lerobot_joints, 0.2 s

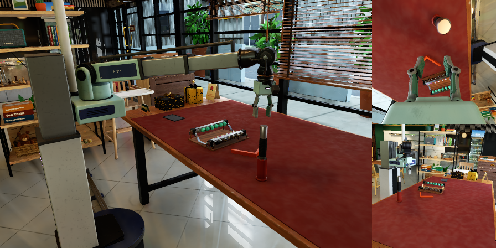R joints 54 95 198 198 1 -98 -126, 551 -676 263, -2 4 -100, -95 31 3, 46. Torso joints 685. Base. Camera -264 -1492 593, 46 83 -31, 87 -50 -4
{"j1.pos": 53.6, "j2.pos": 95.0, "j3.pos": 198.2, "j4.pos": 198.1, "j5.pos": 0.9, "j6.pos": -97.8, "j7.pos": -125.7, "grip.pos": 48, "t1.pos": 685.0, "forward.pos": 0.0, "left.pos": 0.0, "turn_left.pos": 0.0}

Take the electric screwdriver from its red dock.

{"j1.pos": 56.9, "j2.pos": 95.7, "j3.pos": 201.9, "j4.pos": 201.8, "j5.pos": 0.6, "j6.pos": -96.0, "j7.pos": -124.6, "grip.pos": 48, "t1.pos": 685.0, "forward.pos": 0.0, "left.pos": 0.2, "turn_left.pos": 0.0}
